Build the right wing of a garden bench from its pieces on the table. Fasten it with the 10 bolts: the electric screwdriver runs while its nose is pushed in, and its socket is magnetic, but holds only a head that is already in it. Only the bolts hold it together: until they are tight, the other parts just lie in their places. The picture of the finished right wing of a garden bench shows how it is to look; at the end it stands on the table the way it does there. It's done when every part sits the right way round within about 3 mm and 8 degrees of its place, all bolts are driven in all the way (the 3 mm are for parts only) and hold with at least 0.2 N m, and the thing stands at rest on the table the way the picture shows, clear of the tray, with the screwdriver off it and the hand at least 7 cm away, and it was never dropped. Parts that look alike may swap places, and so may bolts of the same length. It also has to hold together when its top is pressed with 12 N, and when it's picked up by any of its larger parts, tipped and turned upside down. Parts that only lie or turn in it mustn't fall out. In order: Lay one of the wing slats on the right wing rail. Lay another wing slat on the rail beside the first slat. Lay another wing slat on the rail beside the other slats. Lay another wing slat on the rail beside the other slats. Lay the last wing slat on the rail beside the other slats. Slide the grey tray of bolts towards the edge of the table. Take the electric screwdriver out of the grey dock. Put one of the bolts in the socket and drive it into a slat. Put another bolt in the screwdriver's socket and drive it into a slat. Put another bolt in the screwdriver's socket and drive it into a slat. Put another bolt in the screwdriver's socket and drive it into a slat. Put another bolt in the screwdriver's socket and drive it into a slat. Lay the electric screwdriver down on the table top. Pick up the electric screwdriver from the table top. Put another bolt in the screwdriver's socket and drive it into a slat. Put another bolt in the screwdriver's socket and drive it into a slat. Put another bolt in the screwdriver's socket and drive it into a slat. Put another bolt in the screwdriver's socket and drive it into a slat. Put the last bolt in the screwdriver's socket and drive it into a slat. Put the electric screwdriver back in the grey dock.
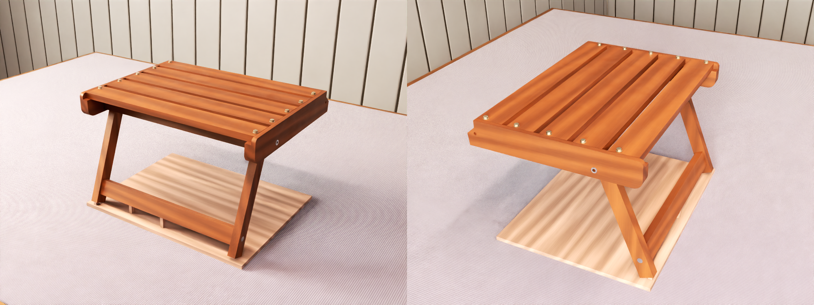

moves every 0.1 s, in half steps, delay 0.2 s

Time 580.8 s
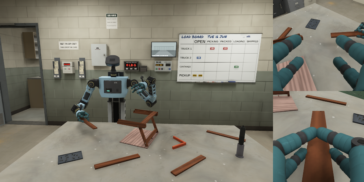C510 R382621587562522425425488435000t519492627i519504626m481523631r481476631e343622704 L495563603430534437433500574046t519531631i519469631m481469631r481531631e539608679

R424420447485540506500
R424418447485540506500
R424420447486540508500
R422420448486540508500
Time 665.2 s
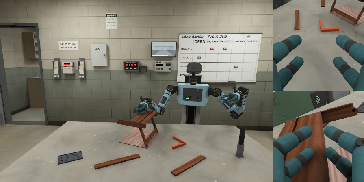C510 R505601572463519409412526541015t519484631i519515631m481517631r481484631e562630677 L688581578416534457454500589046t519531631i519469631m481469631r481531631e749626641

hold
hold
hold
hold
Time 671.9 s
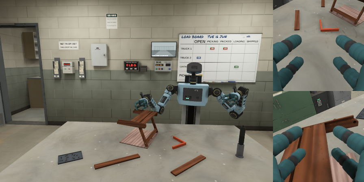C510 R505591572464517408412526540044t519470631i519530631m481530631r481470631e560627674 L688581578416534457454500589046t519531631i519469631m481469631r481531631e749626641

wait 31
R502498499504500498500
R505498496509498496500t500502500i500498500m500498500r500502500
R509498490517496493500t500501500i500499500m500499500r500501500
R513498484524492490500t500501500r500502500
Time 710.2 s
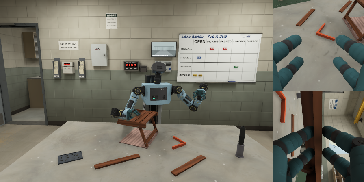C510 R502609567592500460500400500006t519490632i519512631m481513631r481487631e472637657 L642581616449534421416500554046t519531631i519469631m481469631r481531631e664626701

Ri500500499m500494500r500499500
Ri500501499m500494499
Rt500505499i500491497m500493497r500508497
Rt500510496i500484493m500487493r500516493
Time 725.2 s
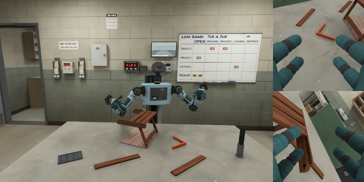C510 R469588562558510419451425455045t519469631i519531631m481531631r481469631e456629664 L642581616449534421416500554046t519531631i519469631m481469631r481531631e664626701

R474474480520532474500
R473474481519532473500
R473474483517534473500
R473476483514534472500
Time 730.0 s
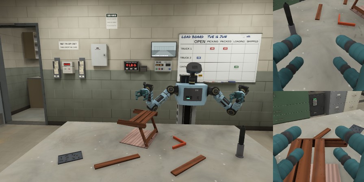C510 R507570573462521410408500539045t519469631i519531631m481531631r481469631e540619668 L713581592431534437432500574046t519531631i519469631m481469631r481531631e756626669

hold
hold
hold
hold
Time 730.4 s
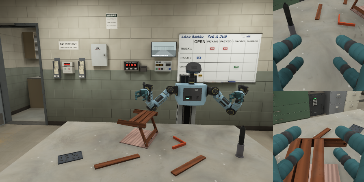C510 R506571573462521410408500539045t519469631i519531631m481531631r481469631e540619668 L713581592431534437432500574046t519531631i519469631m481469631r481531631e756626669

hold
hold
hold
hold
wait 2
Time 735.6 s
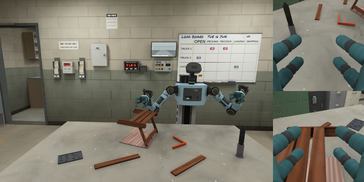C510 R506587573461521410408500540045t519469631i519531631m481531631r481469631e547628674 L713581592431534437432500574046t519531631i519469631m481469631r481531631e756626669

hold
hold
hold
hold
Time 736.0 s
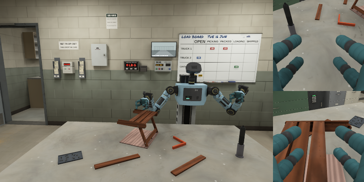C510 R507591573461521410408500540045t519469631i519531631m481531631r481469631e549630676 L713581592431534437432500574046t519531631i519469631m481469631r481531631e756626669

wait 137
R503498503499500498500r500501500
R506498504498498496500e496498506
R509496507496494491500t500502500i500497500m500496500r500503500
R515496511493488483500t500506499i500490499m500490498r500509499
R523494514492484475500t500513497i500481496m500481495r500518496
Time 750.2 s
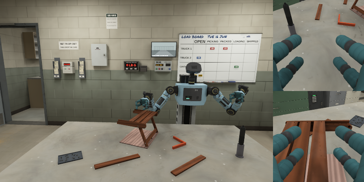C510 R507591573461521410408501540045t519469631i519531631m481531631r481469631e549630676 L713581592431534437432500574046t519531631i519469631m481469631r481531631e756626669

R531494517490480470500t500520494i500471490m500471489r500528490
R534494518490478465500t500513497i500482495m500482495r500518495
R536492518486476462500t500494503i500510504m500510504r500491504
R536492518488476462500t500489505m500517507
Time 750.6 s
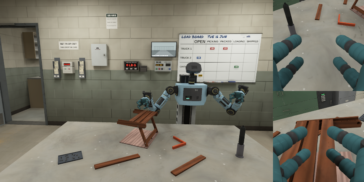C510 R511590575474521406406517530009t519485627i519510626m481510626r481489626e550631678 L713581592431534437432500574046t519531631i519469631m481469631r481531631e756626669

R536494518490474461500i500517505r500485505
R536494518493474462500m500508502
R536492518495474461500t500499500i500503500
R536492518497474462500
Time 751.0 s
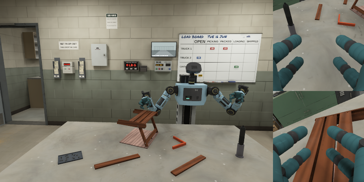C510 R518589578492519402410540515030t519476631i519523631m481522631r481477631e552633677 L713581592431534437432500574046t519531631i519469631m481469631r481531631e756626669

R536492518499474461500
R536494518499474461500
R536494518499474461500
R536494518502474462500
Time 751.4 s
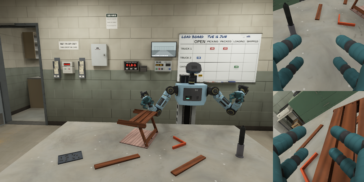C510 R524588581511517402420560501032t519476631i519524631m481524631r481476631e553633676 L713581592431534437432500574046t519531631i519469631m481469631r481531631e756626669

R536492518504474462500
R537492515506472463500
R537492515508472462500
R535492516509472464500
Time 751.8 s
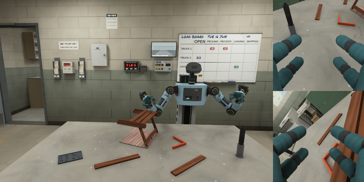C510 R530587584529513405436576491032t519476631i519524631m481524631r481476631e554633674 L713581592431534437432500574046t519531631i519469631m481469631r481531631e756626669

R536494518511472463500
R536494518511472465500
R537494515512472467500
R537494515515472468500
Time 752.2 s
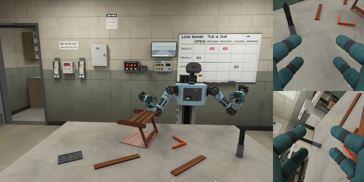C510 R537586586547510412456589487032t519476631i519524631m481524631r481476631e553633672 L713581592431534437432500574046t519531631i519469631m481469631r481531631e756626669

R537494515517470467500
R536494518517470469500
R535494516517470469500
R534494514516472472500
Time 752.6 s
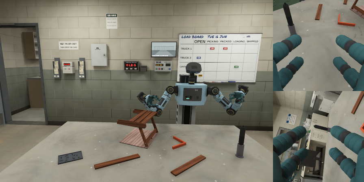C510 R543586589563506422477597489032t519476631i519524631m481524631r481476631e553631670 L713581592431534437432500574046t519531631i519469631m481469631r481531631e756626669

R531494513515474474500
R527494513513478479500
R517496510509486485500
R512498508505492491500
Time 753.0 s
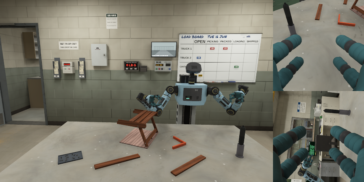C510 R549585591575502434495600497032t519476631i519524631m481524631r481476631e553631668 L713581592431534437432500574046t519531631i519469631m481469631r481531631e756626669

hold
hold
R501498502500498500500
hold
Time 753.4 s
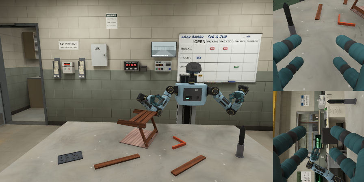C510 R551585592578500438500600500032t519476631i519524631m481524631r481476631e553631668 L713581592431534437432500574046t519531631i519469631m481469631r481531631e756626669

hold
hold
B500499500
B499494502
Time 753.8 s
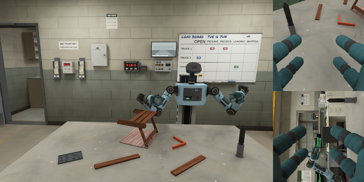C510 R551585592579500438500600500032t519476631i519524631m481524631r481476631e553631668 L713581592431534437432500574046t519531631i519469631m481469631r481531631e756626669

R499500503 B498484506
B497474510
B496465513
B495457516
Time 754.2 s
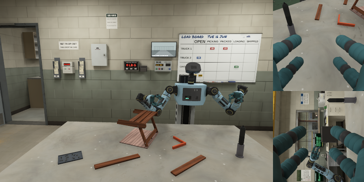C510 R548584591580500440499600500032t519476631i519524631m481524631r481476631e547631667 L709581594432534435431499573046t519531631i519469631m481469631r481531631e750626672

B495449519
B494443522
B494438524
B494435525
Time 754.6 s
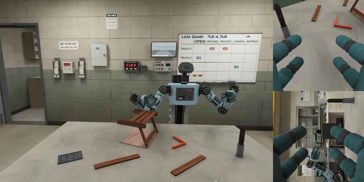C510 R532584589583500444500600500032t519476631i519524631m481524631r481476631e528631664 L694581601435534432427500569046t519531631i519469631m481469631r481531631e730626681

B493433525
B493432525
B494433525
B494436524
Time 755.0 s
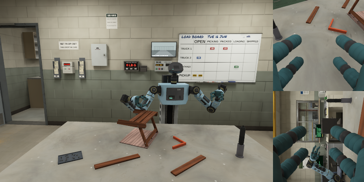C510 R512585584587500451500600500032t519476631i519524631m481524631r481476631e503631659 L672581608441534427422500563046t519531631i519469631m481469631r481531631e703626691

B494440523
B494445521
B495451518
B495459515
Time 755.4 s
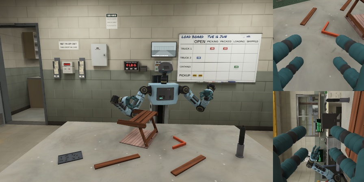C510 R494585578590500457500600500032t519476631i519524631m481524631r481476631e480631652 L652581613446534423418500557046t519531631i519469631m481469631r481531631e678626698

B496468513
B497477509
B499487505
hold
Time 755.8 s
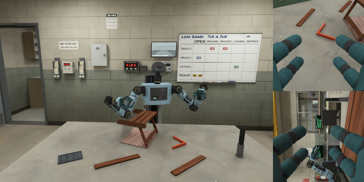C510 R485585574592500461500600500032t519476631i519524631m481524631r481476631e468631648 L641581616449534421416500554046t519531631i519469631m481469631r481531631e663626701

hold
hold
hold
hold
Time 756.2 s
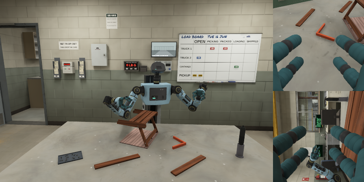C510 R485585574592500461500600500032t519476631i519524631m481524631r481476631e467631648 L641581616449534421416500554046t519531631i519469631m481469631r481531631e662626701

hold
hold
hold
hold
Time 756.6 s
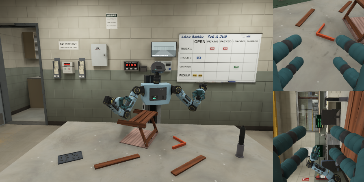C510 R484585574592500461500600500032t519476631i519524631m481524631r481476631e467631648 L640581616450534421416500554046t519531631i519469631m481469631r481531631e662626701

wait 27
R499506503
R499516503
R499536503
R496558502
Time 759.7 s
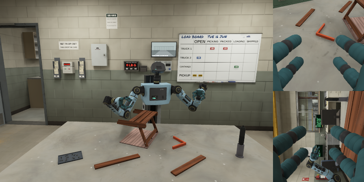C510 R484586574592500461500600500032t519476631i519524631m481524631r481476631e467631648 L641581616449534421416500554046t519531631i519469631m481469631r481531631e662626701

R500574500
R504582498
R514576496
R523566493
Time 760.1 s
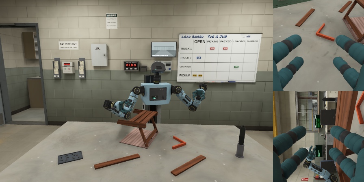C510 R484597574592500461500600500032t519476631i519524631m481524631r481476631e470635652 L641581616449534421416500554046t519531631i519469631m481469631r481531631e662626701

R528550490
R530536490
R525522492
R519514494
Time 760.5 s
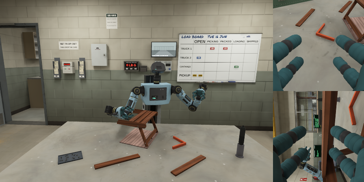C510 R489607572592500461500600500032t519476631i519524631m481524631r481476631e473637655 L641581616450534421416500554046t519531631i519469631m481469631r481531631e662626701

hold
R504502500
hold
R501500502
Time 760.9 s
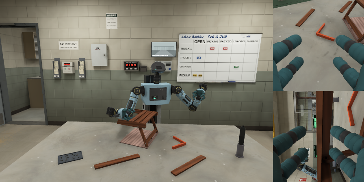C510 R491609571592500461500600500032t519476631i519524631m481524631r481476631e475638655 L641581616450534421416500554046t519531631i519469631m481469631r481531631e662626701

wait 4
R503498501
R506498498
R513498495
R521500493
R527500491499500498500
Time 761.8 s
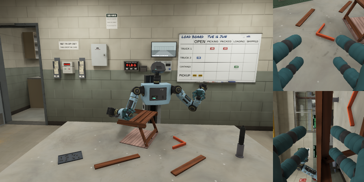C510 R492609571592500461500600500032t519476631i519524631m481524631r481476631e475638655 L641581616449534421416500554046t519531631i519469631m481469631r481531631e662626701

R528498490
R528498488
R528498488
R525500492
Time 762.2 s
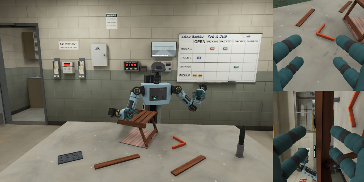C510 R496609569592499461501600500032t519476631i519524631m481524631r481476631e477639654 L641581616450534421416500554046t519531631i519469631m481469631r481531631e662626701

R519500494
R511500495
hold
hold
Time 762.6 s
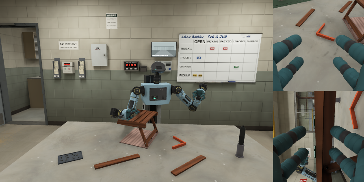C510 R500609567592499461501600500032t519476631i519524631m481524631r481476631e479639653 L641581616450534421416500554046t519531631i519469631m481469631r481531631e662626701

Rt500501500i500499500m500499500r500501500
Rt500505500i500496500m500495500r500505500
hold
Rt500505500i500496500m500495500r500505500
Rt500505500i500496500m500495500r500505500
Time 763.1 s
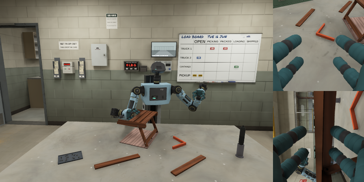C510 R501609567592499461501600500028t519478631i519523631m481522631r481478631e479639653 L641581616449534421416500554046t519531631i519469631m481469631r481531631e662626701

Rt500505500i500496500m500495500r500505500
Rt500505500i500496500m500495500r500505500
Rt500505500i500496500m500495500r500505500
Rt500505500i500496500m500495500r500505500
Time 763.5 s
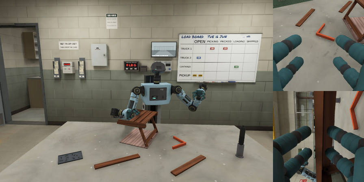C510 R501609567592499461501600500018t519484631i519518631m481516631r481484631e479639653 L641581616449534421416500554046t519531631i519469631m481469631r481531631e662626701

Rt500505500i500496500m500495500r500505500
Rt500505500i500496500m500495500r500505500
Rt500501500i500496500m500499500r500501500
R501500502i500496501r500499500
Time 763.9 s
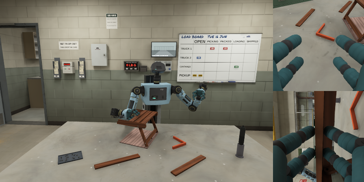C510 R501609567592499461501600500008t519490631i519514631m481511631r481489631e479639653 L641581616449534421416500554046t519531631i519469631m481469631r481531631e662626701

Rt500502499i500499500m500497499r500502499
Rt500508497i500492497m500489496r500510496
Rt500512495i500486493m500482492r500518492
Rt500513494i500483491m500481490r500519491
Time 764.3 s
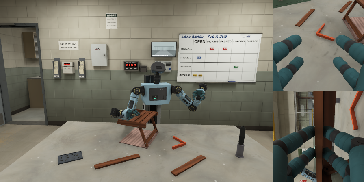C510 R501609567592499461501600500004t519491631i519511631m481510631r481490631e479639653 L641581616449534421416500554046t519531631i519469631m481469631r481531631e662626701

R499498503r500516492
Ri500486493
Rt500510495r500514493
hold
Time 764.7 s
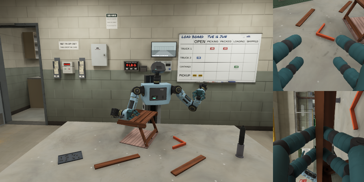C510 R501609567592499461501600500000t519495630i519508630m481508630r481494630e479639653 L641581616450534421416500554046t519531631i519469631m481469631r481531631e662626701

R499498503i500485492m500482491r500516492
R499496503t500511495
R499494503
R501492502
R501492502m500481490r500516491
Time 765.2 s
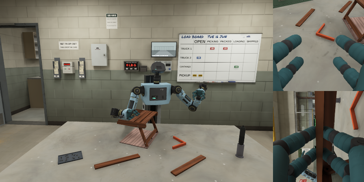C510 R501609567592499461501600500000t519495630i519508630m481508631r481494630e479639653 L641581616449534421416500554046t519531631i519469631m481469631r481531631e662626701

R500494500500498500500
R498496501500496500500
R496498502500494500500
R497500503
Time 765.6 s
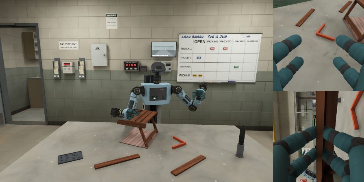C510 R501608567592499461501600500000t519495630i519508629m481507631r481494630e478638653 L641581616449534421416500554046t519531631i519469631m481469631r481531631e662626701

R497502503
R499504503
R499504503
R501504502
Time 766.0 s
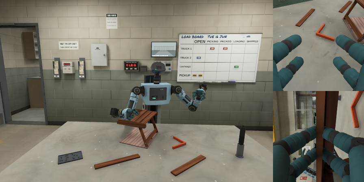C510 R500608567593499464501600500000t519495630i519508630m481508631r481494630e478638652 L641581616449534421416500554046t519531631i519469631m481469631r481531631e662626701

hold
hold
hold
hold
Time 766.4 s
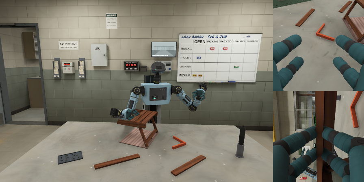C510 R500609567593499463501600500000t519495630i519508629m481508631r481494630e478638652 L641581616449534421416500554046t519531631i519469631m481469631r481531631e662626701

hold
hold
hold
Rt500508496i500489495m500486493r500512494
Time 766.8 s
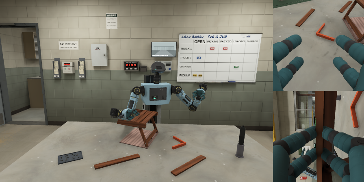C510 R500609567593499463501600500000t519494630i519508629m481507631r481494630e478638652 L641581616449534421416500554046t519531631i519469631m481469631r481531631e662626701

Rt500503499i500496498m500495498r500504498
Rt500499500i500501500m500501500r500499500
Rt500497500i500503500m500503500r500497500
Rt500489500i500510501m500509500r500490501
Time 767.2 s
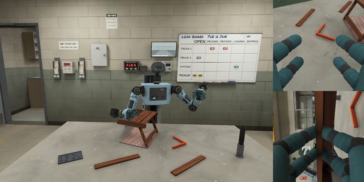C510 R500609567593499463501600500000t519493631i519509630m481509631r481493630e478638652 L641581616449534421416500554046t519531631i519469631m481469631r481531631e662626701

Rt500484500i500516501m500514500r500484501
Ri500512501
hold
hold
